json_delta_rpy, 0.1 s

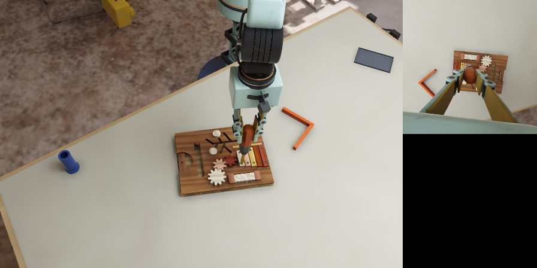R 673 -518 217, 4 -3 -100, -46 -89 1, 33. Base. Camera 1098 -937 1103, -47 29 -83, 54 84 -1

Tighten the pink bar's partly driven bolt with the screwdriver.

{"arm": {"grip": 0.00}}
